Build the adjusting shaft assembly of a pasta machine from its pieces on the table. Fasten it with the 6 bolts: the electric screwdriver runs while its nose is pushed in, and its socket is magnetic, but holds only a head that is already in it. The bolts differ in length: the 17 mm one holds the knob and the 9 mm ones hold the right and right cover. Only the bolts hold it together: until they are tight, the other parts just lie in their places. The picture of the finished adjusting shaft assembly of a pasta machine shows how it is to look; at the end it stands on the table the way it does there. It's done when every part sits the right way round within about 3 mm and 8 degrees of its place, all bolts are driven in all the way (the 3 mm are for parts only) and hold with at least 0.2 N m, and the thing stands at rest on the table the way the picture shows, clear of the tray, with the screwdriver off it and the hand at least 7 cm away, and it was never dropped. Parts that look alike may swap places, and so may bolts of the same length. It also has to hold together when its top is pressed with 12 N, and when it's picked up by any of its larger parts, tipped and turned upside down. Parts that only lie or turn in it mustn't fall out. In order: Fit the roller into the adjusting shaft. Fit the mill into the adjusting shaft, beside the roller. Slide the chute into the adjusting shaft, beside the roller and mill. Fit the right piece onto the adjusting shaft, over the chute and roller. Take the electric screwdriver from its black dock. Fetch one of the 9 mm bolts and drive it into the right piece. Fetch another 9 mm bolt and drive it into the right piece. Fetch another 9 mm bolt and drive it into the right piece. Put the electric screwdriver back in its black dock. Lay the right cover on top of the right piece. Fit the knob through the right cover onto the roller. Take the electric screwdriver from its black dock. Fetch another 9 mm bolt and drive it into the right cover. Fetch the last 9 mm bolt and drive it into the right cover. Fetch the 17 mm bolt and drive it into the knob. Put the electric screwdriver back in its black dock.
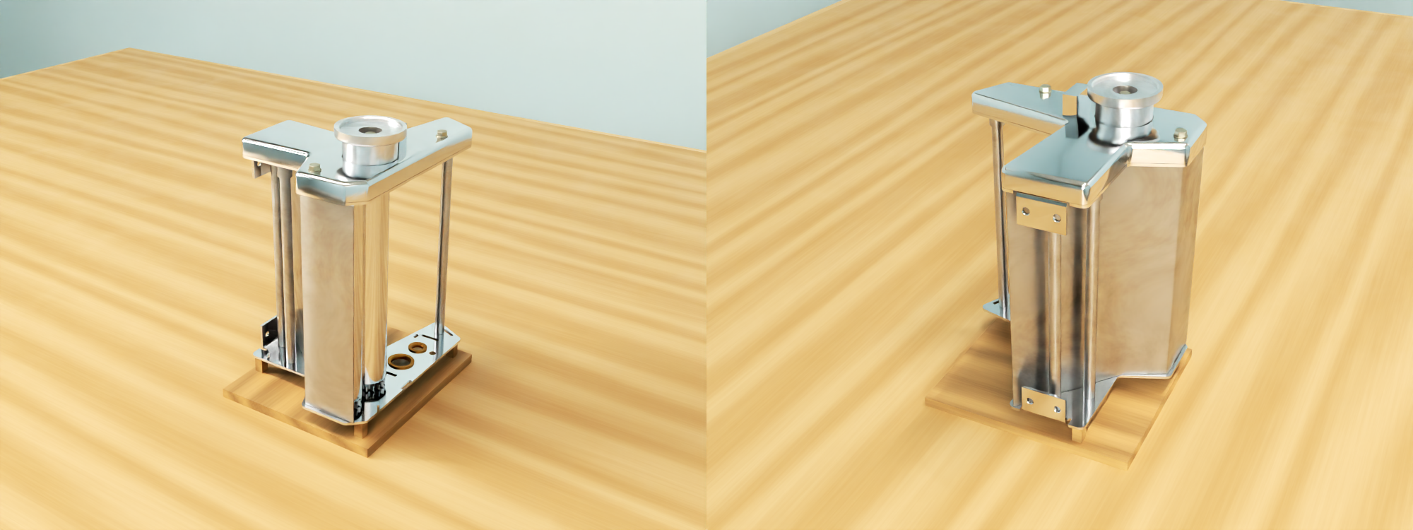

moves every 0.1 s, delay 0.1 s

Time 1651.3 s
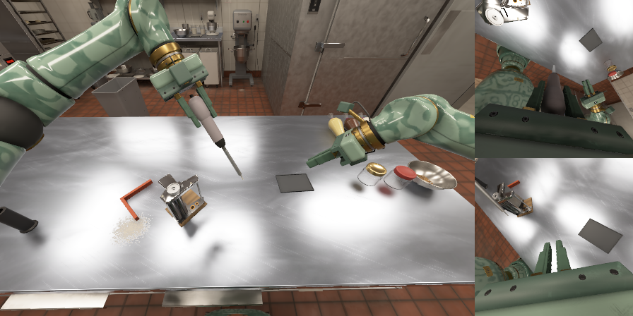C544 R552582326442579520559523577010e630544259 L482551332548582469580473554035e411531298 E500544

R547488524495516495500 L469494486509500515500
R547489524496516495500 L470493486508500514500
R547490524497516496500 L470492486508500514500
R547489524497517496500 L469492486509500514500
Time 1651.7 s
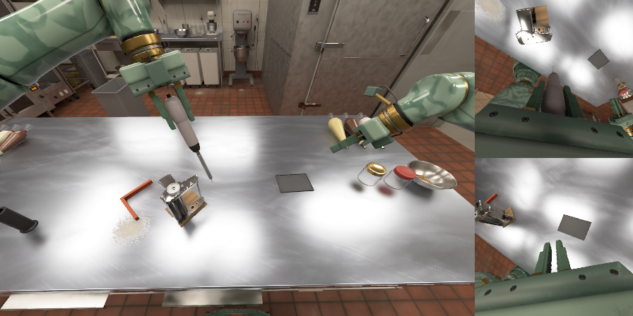C544 R574577337454585527578524558010e631541258 L468549326527595482585485551035e402523293 E500544

R547488524497517496500 L468492485509501515500
R541489521498515496500 L470494486508500514500
R533491517499512497500 L474498487507500513500
R521494511499508498500 L482506491505500509500
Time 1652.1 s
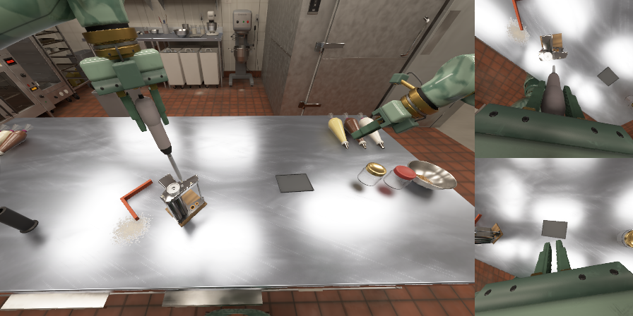C544 R593573347465587533590522538010e631538259 L455547321507600495587497550035e395516286 E500544

R508497505 L491513496
R501499502 L498513499501500501500
L500506499
hold
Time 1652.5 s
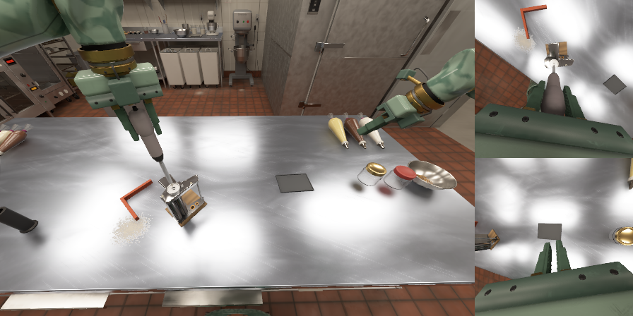C544 R597572349467588534592521533010e630538260 L452552319501600499587500549035e392516283 E500544

hold
hold
L500499500
R500500499
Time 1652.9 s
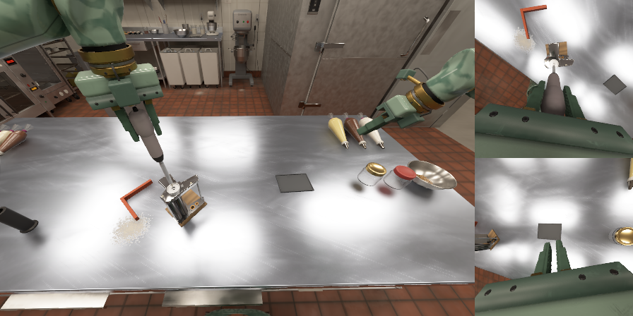C544 R597572349467588534592521533010e630538261 L452552319501600499587500549035e391517283 E500544

hold
hold
hold
hold
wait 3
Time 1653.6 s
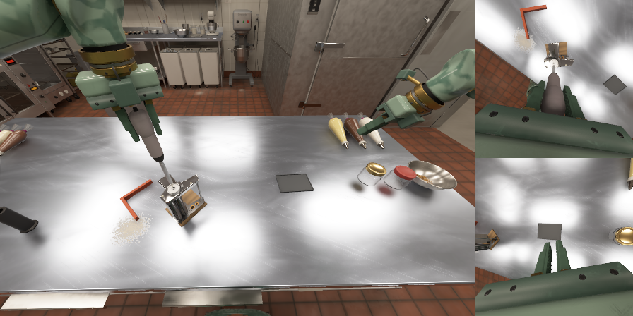C544 R597572349467588534592521533010e630538260 L452552319501600499587500549035e391517283 E500544

hold
hold
hold
hold
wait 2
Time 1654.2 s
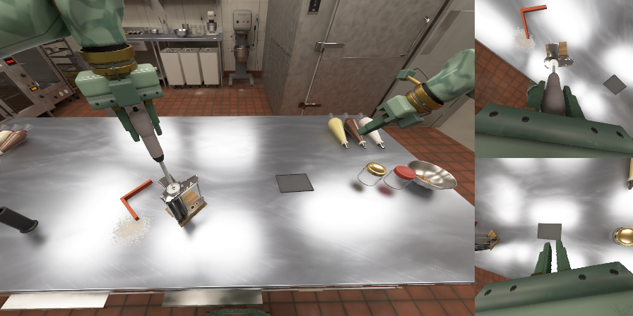C544 R597572349467588534592521533010e630538260 L452552319501600499587500549035e391517283 E500544

hold
hold
hold
hold
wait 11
